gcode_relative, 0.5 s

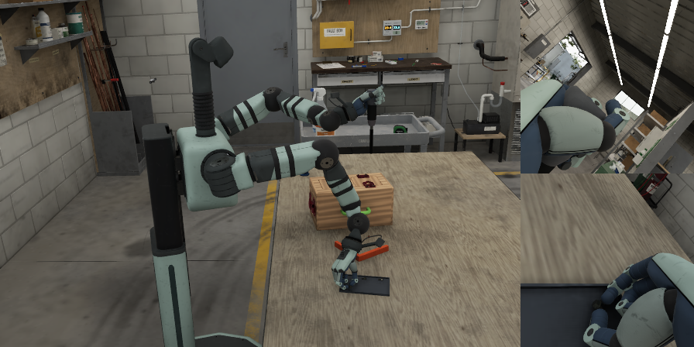R 410 -351 2, 10 -27 -96, -93 -36 0, 2, tips 15 29 91, 15 50 92, 5 36 63, -8 34 55. L 638 -103 535, 63 -72 30, -68 -69 -24, 0, tips 33 -54 86, 17 -30 64, 5 -28 61, -8 -26 55. Base. Camera -135 -1635 892, 20 92 -34, 97 -23 -5

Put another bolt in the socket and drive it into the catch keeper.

T1 G91 G1 X0.2 Y0.6 Z-3.2 A-0.1 B0.0 C0.4 S1.9
T2 M100 (index) -0.6 -0.9 0.0
